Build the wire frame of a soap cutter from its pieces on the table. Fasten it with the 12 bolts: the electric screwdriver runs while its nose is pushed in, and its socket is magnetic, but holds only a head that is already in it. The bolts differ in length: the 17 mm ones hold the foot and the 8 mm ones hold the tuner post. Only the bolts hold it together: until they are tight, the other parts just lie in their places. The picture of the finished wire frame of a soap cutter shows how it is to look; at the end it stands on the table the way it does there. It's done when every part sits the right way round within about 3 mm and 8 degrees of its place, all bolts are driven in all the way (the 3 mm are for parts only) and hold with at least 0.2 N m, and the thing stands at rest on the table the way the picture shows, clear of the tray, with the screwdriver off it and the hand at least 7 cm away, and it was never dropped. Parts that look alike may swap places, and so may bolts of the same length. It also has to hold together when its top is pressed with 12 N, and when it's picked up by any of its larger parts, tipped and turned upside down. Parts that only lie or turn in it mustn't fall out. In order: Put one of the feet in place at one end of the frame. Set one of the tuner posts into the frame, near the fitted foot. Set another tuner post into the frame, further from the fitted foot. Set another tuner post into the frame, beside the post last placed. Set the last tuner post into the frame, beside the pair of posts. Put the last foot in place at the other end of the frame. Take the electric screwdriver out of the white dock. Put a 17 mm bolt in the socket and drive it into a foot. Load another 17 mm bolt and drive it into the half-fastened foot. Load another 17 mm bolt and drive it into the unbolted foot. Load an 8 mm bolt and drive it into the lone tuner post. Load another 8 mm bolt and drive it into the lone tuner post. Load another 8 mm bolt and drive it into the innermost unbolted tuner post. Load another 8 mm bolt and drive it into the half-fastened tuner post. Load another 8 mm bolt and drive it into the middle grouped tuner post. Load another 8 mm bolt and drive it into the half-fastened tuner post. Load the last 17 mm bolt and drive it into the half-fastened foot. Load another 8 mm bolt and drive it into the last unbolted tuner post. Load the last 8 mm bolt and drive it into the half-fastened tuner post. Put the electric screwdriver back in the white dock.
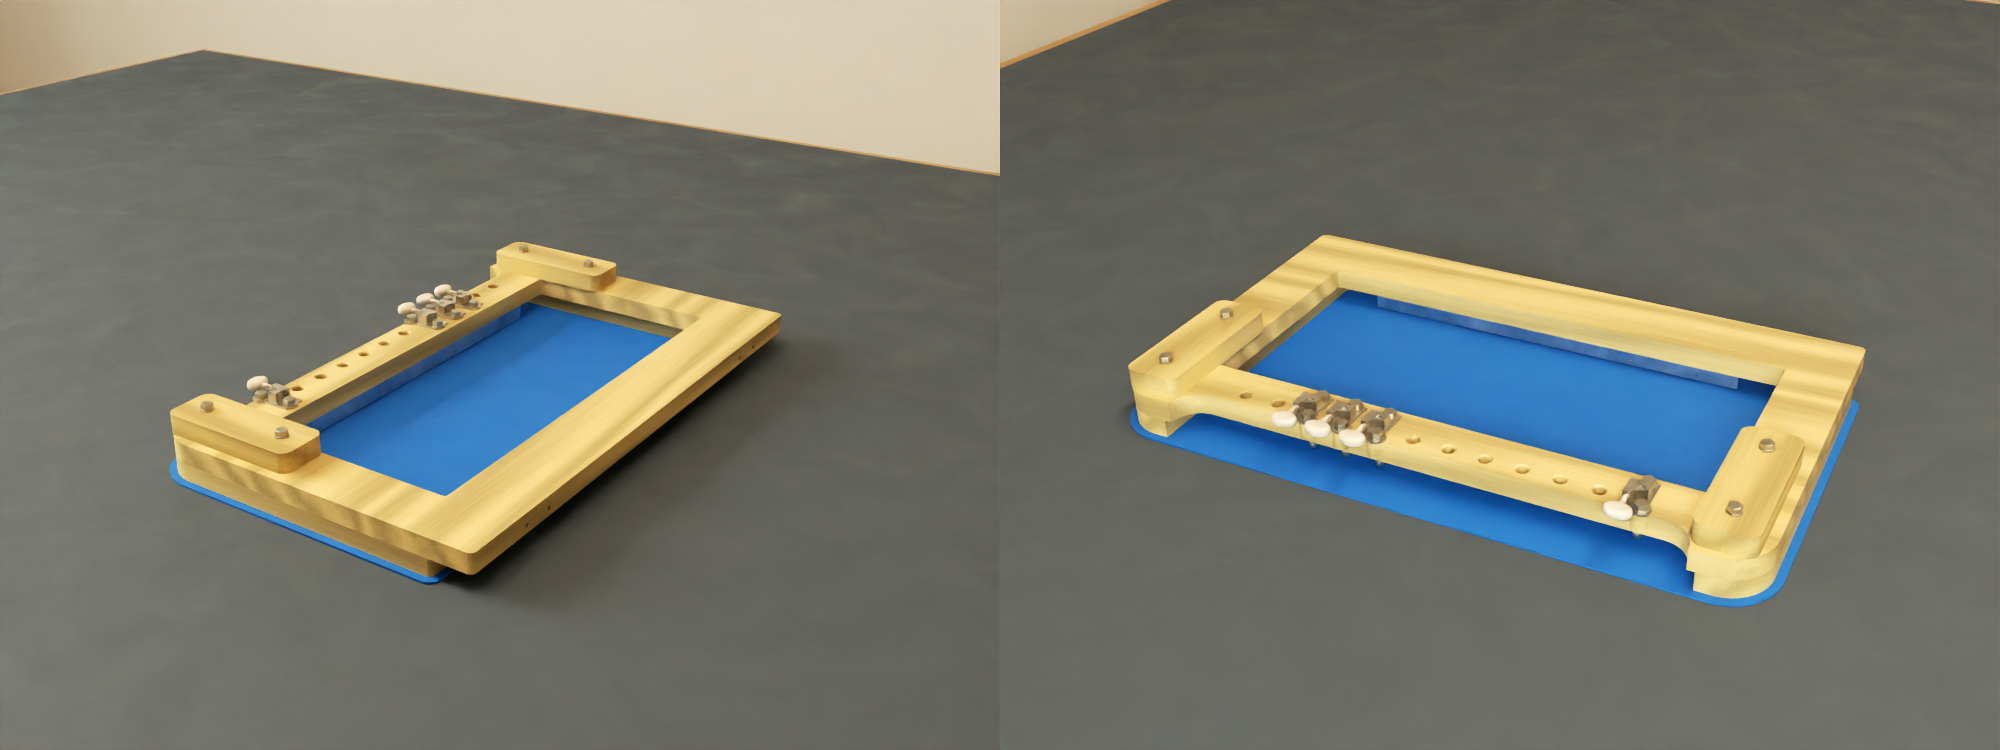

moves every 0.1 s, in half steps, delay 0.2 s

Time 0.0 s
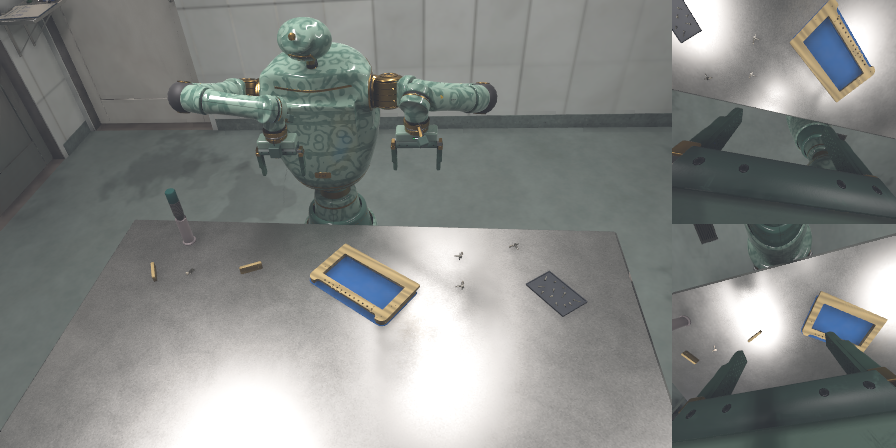C541 R433734576500600500599500487110e366677603 L531730564500600500401500513110e583703607

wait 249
L498502500498502500500
L497504495498504500500
R500498502 L495506491496506499500
R500498502 L494508489494508499500e498500498
L490512486492512499500
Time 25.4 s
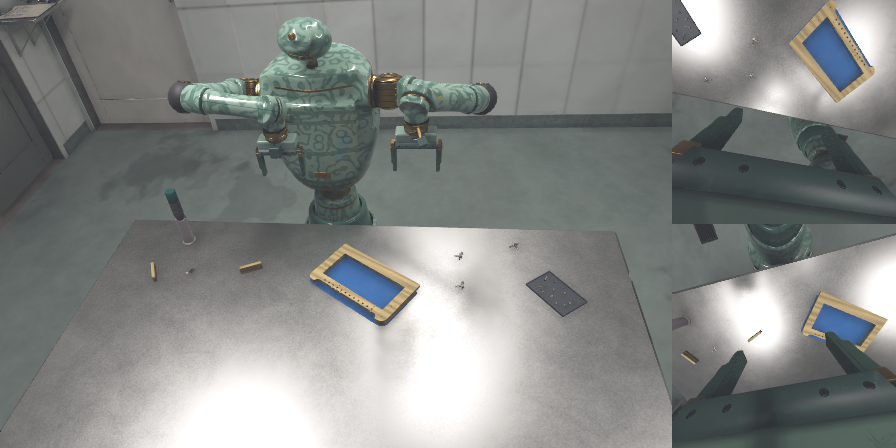C541 R433734576500600500599500487110e367677603 L531730563500600499401501515110e583703606

L489512482490514498500e499500496
L486516475488516500500
L485516471484520499500e497502495
L481518466482524497500
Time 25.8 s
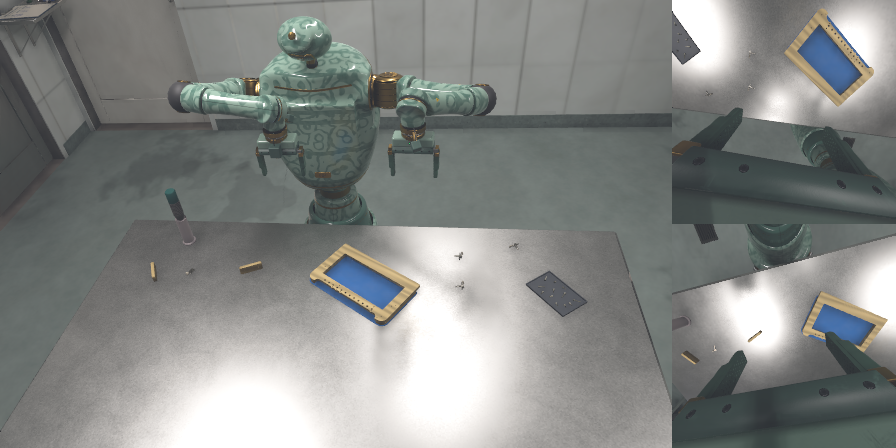C541 R433734576500600500599500487110e367677603 L529733560501600492403503524110e582703605

L478518462478528496500e495502493
L475518457474534496500
L474516453471538493500e497504493
L468514450469542493500e495502493
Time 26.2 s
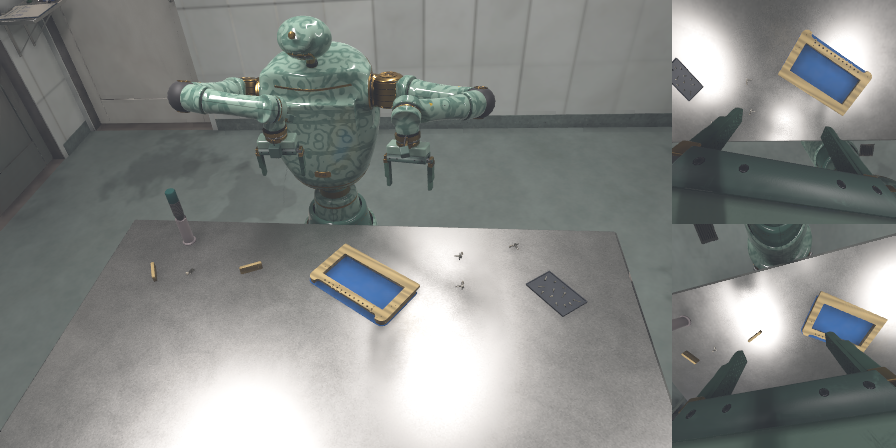C541 R433734576500600500599500487110e367677603 L525737551501598478409510541110e581704604

L463508443465548490500
L457502444460552487500e493506491
L453500445456556482500e495506493
L447492444453562480500e495508493
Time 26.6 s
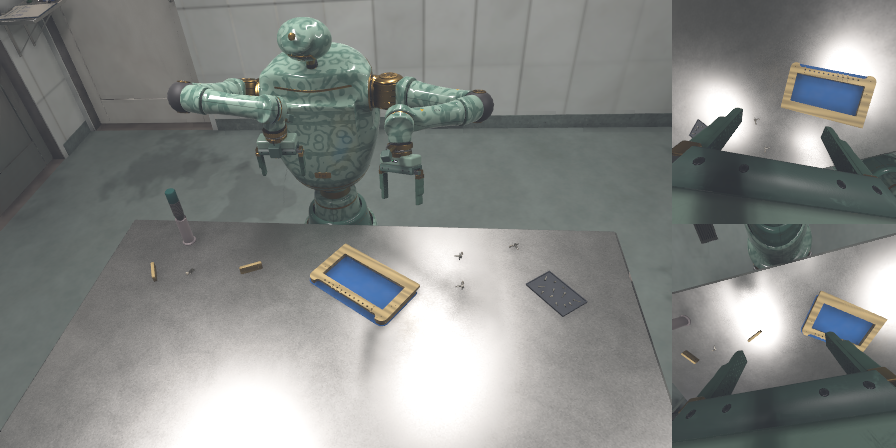C541 R433734576500600500599500487110e366677603 L516740538496588453433532567110e579706601

L438486447447566477500e495508493
L437480453444564474500
L436466459440562473500e500508498
L441458468437558475500
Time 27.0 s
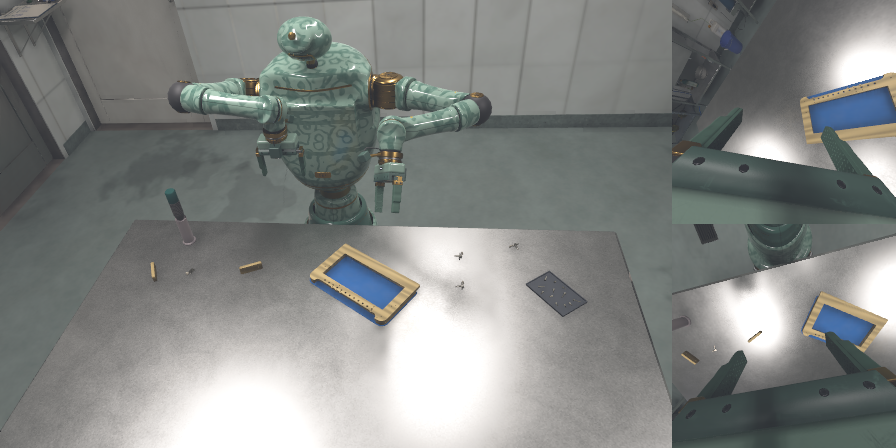C541 R433734576500600500599500487110e367677603 L506739528484571431469563572110e578707599

L447452475437554477500e507504509
L458450483439550479500e512498514
L471450491440544484500e517498521
L482456499443542486500e520502526
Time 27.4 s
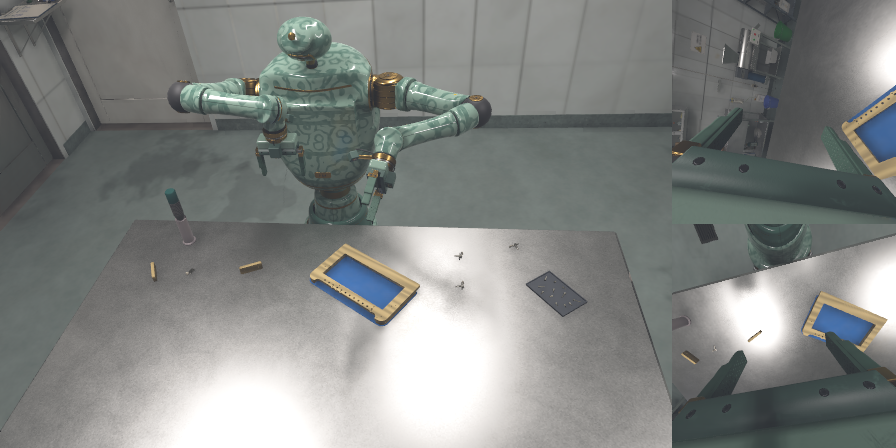C541 R433734576500600500599500487110e367677603 L493730521463541417509591541110e578709599

L488458510448542485500e521496530
L490476525455542480500e521502530
L486486536457546476500e517500529
L479504551457552468500
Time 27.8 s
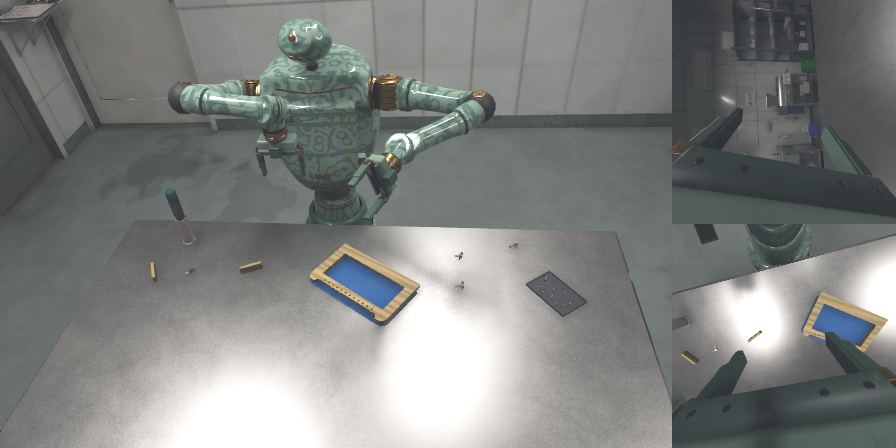C541 R433734576500600500599500487110e366678603 L489721521440515421528596497110e582708604

L473520564458556460500
L468536572457560452500e505496507
L466546577455564446500
L474560583455566442500
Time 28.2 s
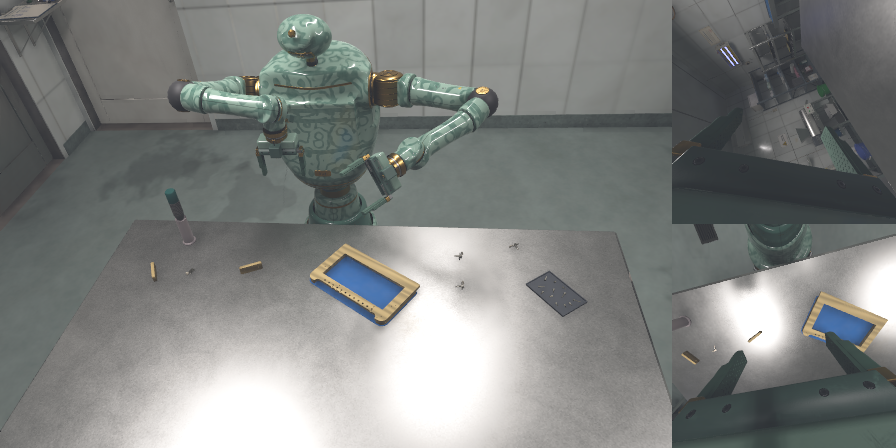C541 R433734576500600500599500487110e367676603 L484723533417512445542579454110e585708609

L486566581456566440500e492492488
L502574573457566440500
L518578560460564438500
L532574548464560439500e487490482
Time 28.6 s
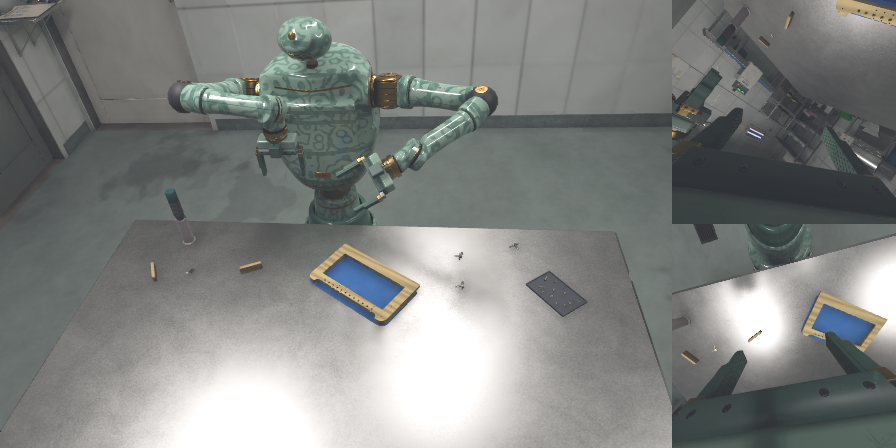C541 R433734576500600500599500487110e366677603 L480737550410539480535538414110e584706608

L547570536467556442500
L557564522473550443500e487494484
Re500492500 L563552513477546445500
L564544505480540448500e487492484
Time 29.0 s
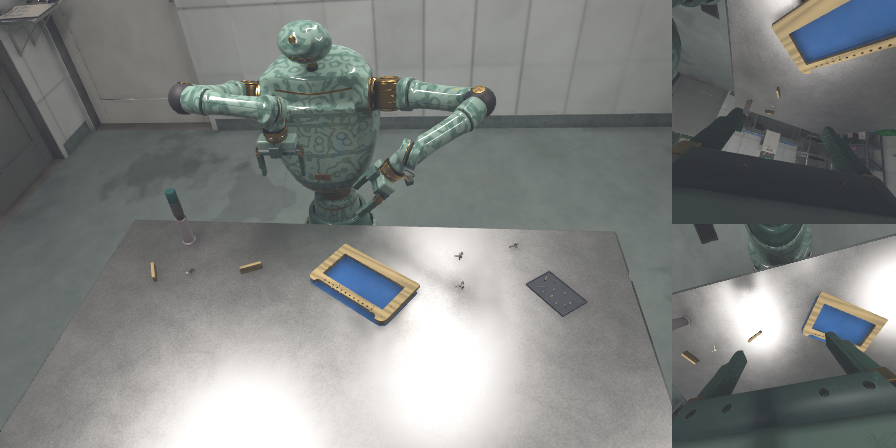C541 R433734576500600500599500487110e366678603 L488753559431572501503504400110e582705605

Re500494500 L565532499482536452500
L566528493487528455500e490504486
Re500492500 L559512488489524460500
L554514491492520462500e492506488
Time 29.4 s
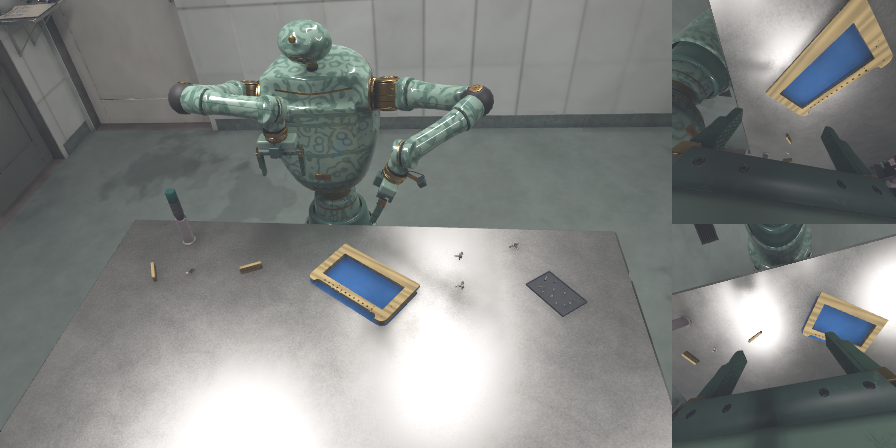C541 R433734576500600500599500487110e366678603 L502761559462592505473494404110e579702602

Re500492500 L549500488491518468500
L542506491495512473500e495506491
Re500492500 L534494490494510477500
L527502496497508481500e495508493
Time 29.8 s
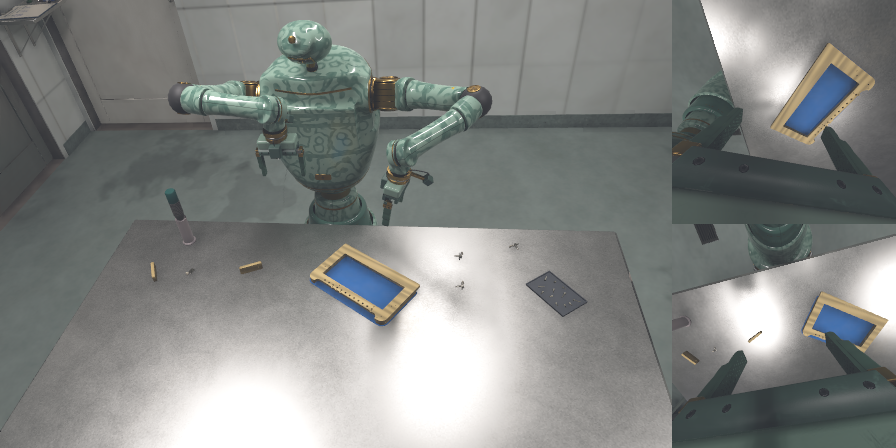C541 R433734576500600500599500487110e366678603 L513763557487599503459497409110e578701600

Re500494502 L519494493496506485500
L514502498500502490500e499510496
L507494497499502496500
hold
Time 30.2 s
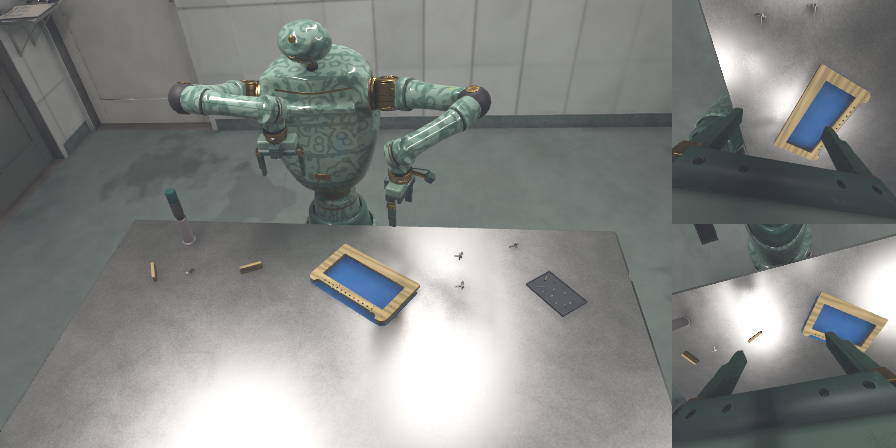C541 R433734576500600500599500487110e366678603 L518763555500600500454500411110e577701599

hold
hold
hold
hold
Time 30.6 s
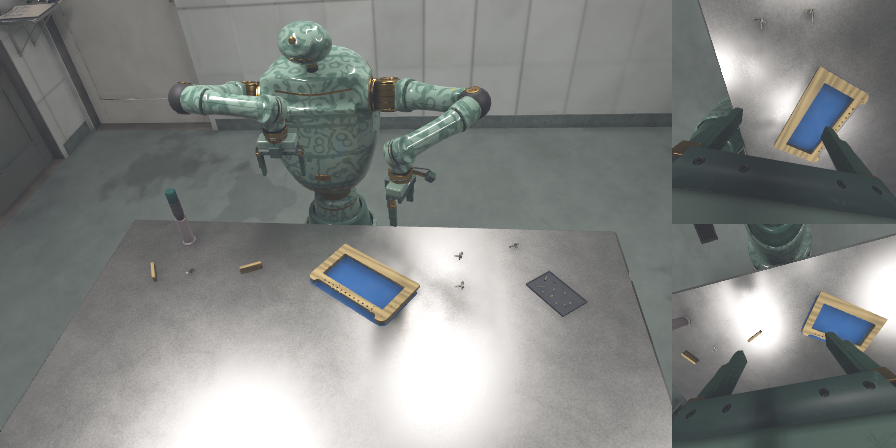C541 R433734576500600500599500487110e366678603 L519763555501600501453501412110e577701599

hold
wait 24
R500508500 L500508500e500516498
R500524500 L500524500e503544492
R498540498 L500540500e506568491
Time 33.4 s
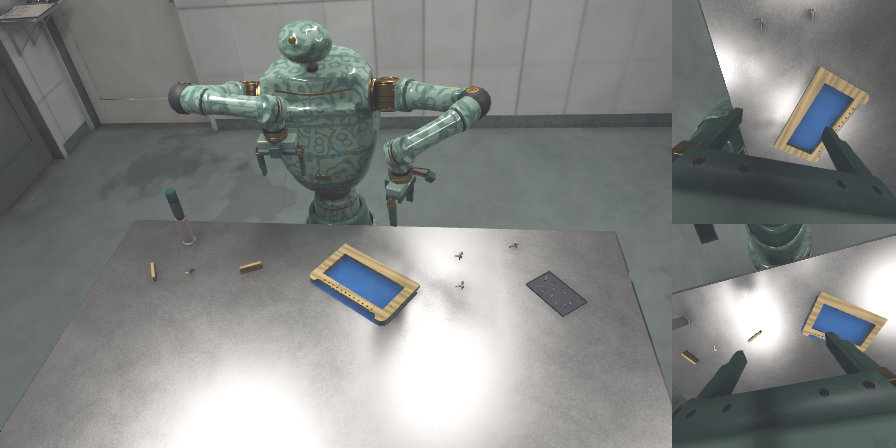C541 R433734576500600500599500487110e366678603 L519763555501600501453501412110e577701598

R500546498502500500500 L498548498e506576489
R500546502e495546483 L500548500e506576489
R499542504e494544485 L502542502e506570491
R500530502498500500500 L499528504e505554495
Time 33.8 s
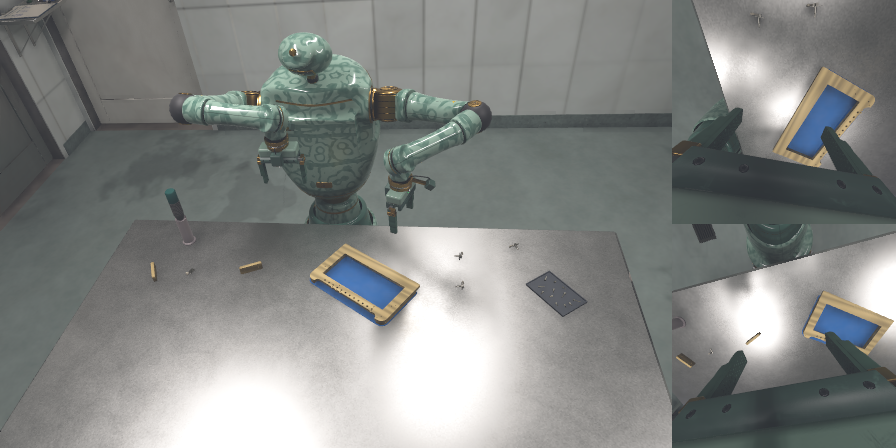C541 R433742575500600501599500487110e366687601 L519771555501600501453501412110e578714597

R502512502
R501498504 Le500512500
hold
hold
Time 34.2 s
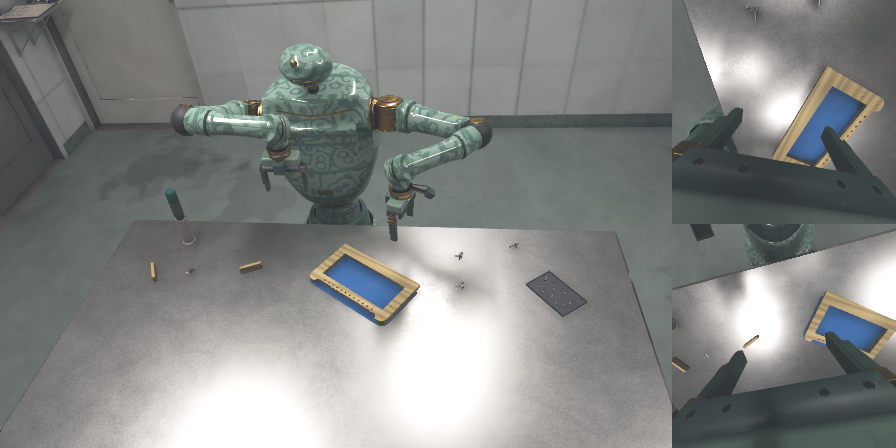C541 R433749576500600500599500487110e365693599 L519778555500600501453501412110e579725596

hold
hold
hold
R500500502500500500460
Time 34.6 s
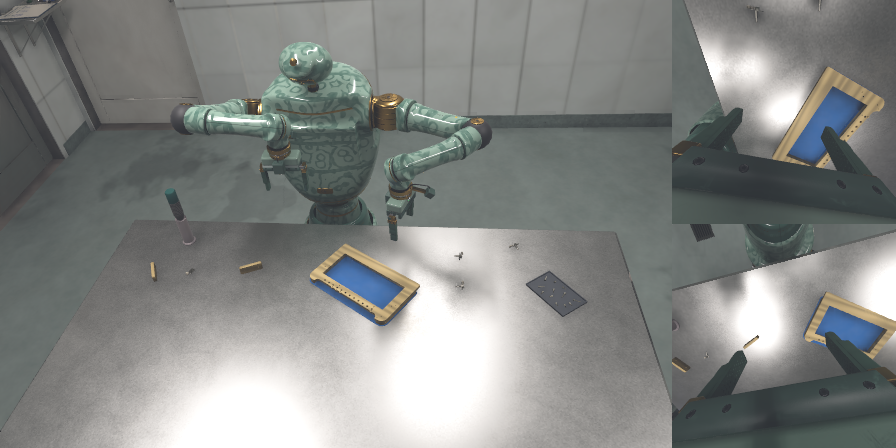C541 R433749576500600500599500487110e365693599 L519778555501600501453501412110e579726596

R494506501500504500460
R486516502500510500460
R472528499500516500460
R458542499500524500500
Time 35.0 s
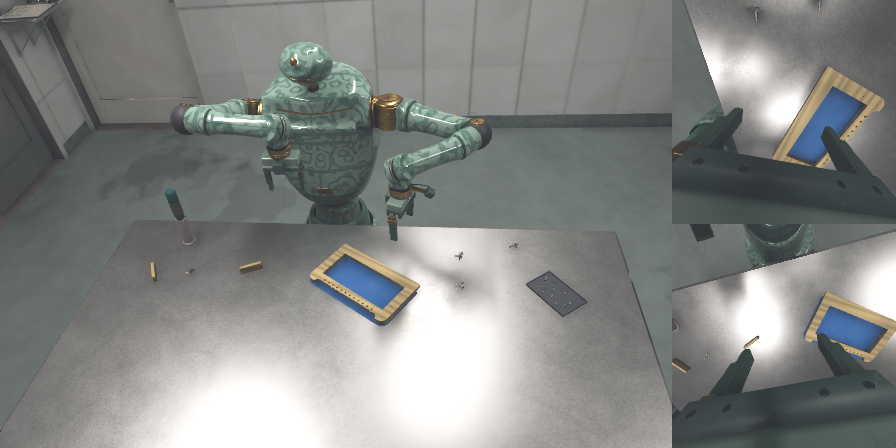C541 R433749576500600500599500486074e364693599 L519778555500600501453501412110e579726596

R445560499500534500500
R437572499500540500500
R429578500500544500500
R425578499500546500500
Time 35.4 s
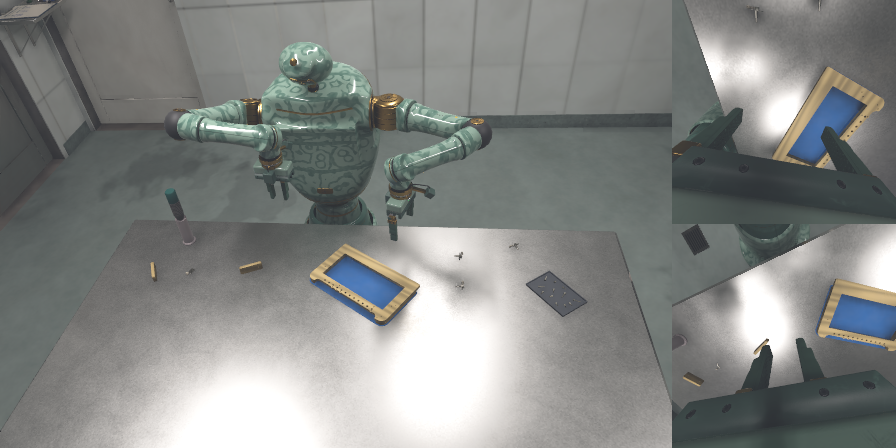C541 R424758576500600500595500468034e357699600 L519778555500600501453501412110e579726596

R427578500500546500500
R429582500500546502500
R429582502500546502500
R429578502498544500500
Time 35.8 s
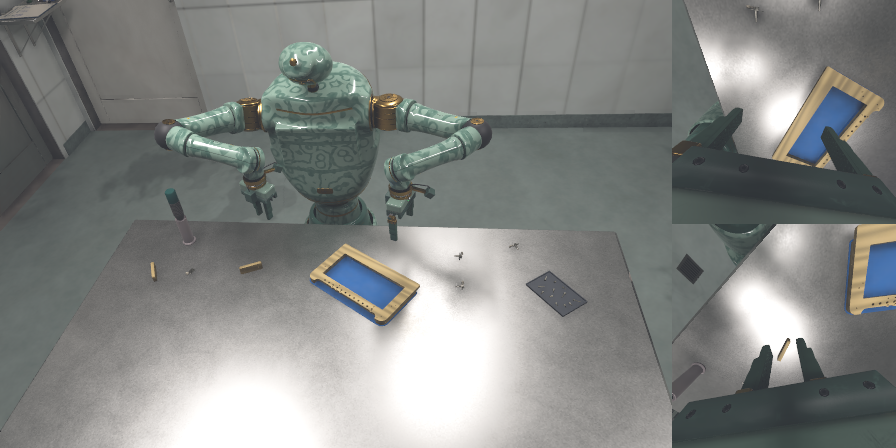C541 R409775575501600501579500438034e344710606 L519778555500600501453501412110e579726596

R427576500498544500500
R425574499500544502500
R435564499500538502500
R449554501500532500500
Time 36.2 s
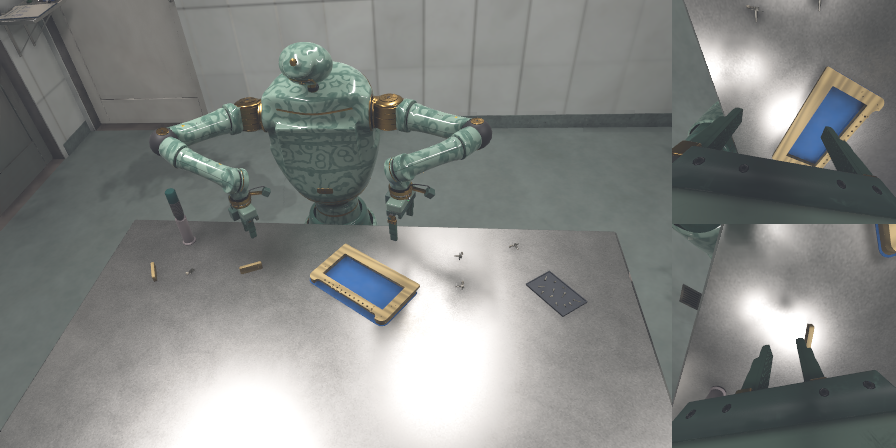C541 R394793575501600500554499416034e334721614 L519778556500600501453501412110e579726596

R465538502500522500500
R477524502500514502500
R488512500
R496504499498502500500
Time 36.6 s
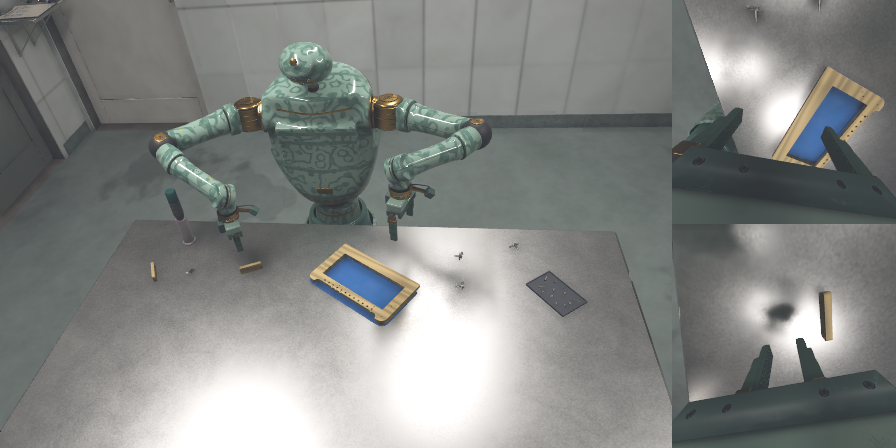C541 R382805575501600501532500405034e330728620 L519778556500600501453501412110e579726596

hold
R500498500500500500500
hold
hold
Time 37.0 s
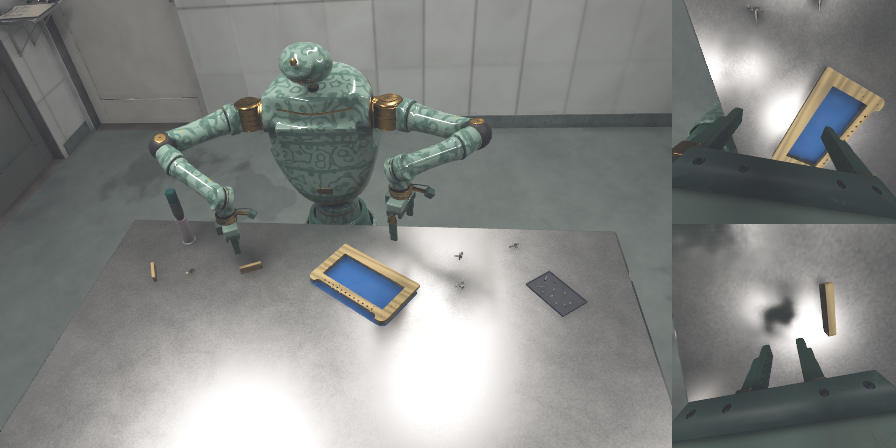C541 R381807575501600500529499404034e329728621 L519778555501600501453501412110e579726596

hold
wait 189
R500498500500500500496
R501498492
R505498481
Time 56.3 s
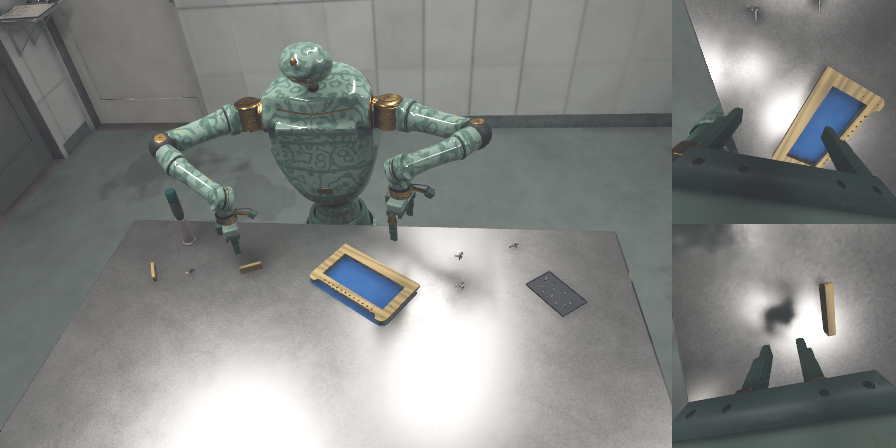C541 R381807575501600500529500404033e329728621 L519778555501600501453501412110e579726596

R512502464
R515504448
R516506442
R516510444
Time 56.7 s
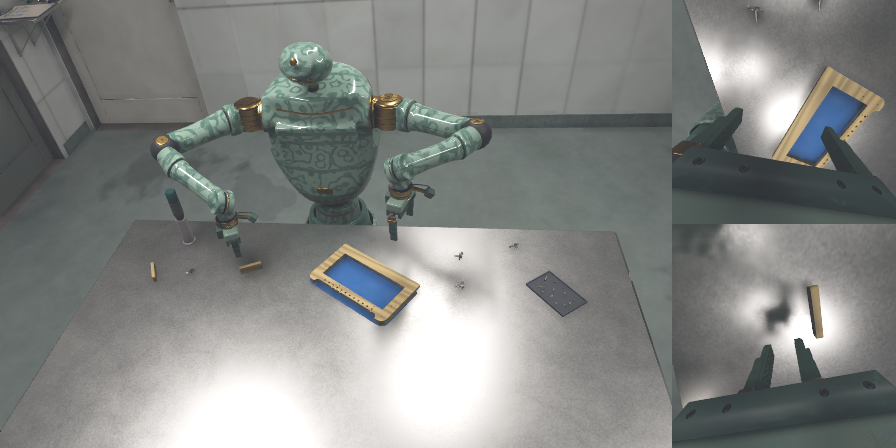C541 R382807569501600500529500404030e332729617 L519778556501600501453501412110e579726596

R513518458
R509524473
R504528489
R500530498
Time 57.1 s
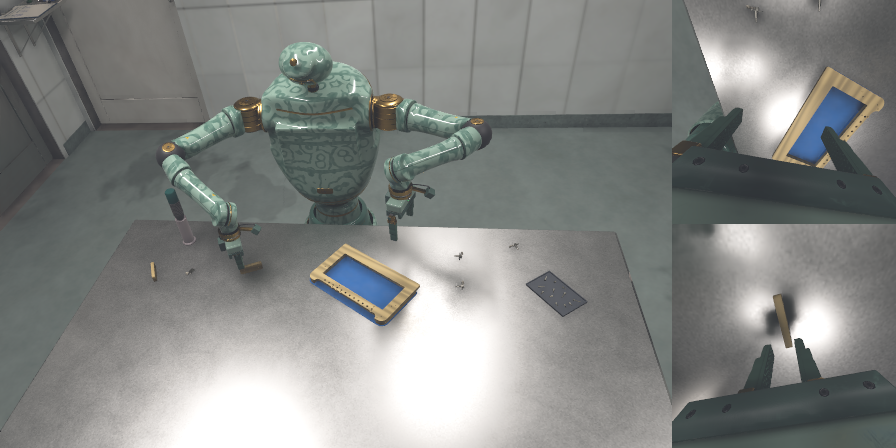C541 R385810558501600501529500404030e338730609 L519778555501600501453501412110e579726596

R500528502
R500522502
R500512500
R500506500
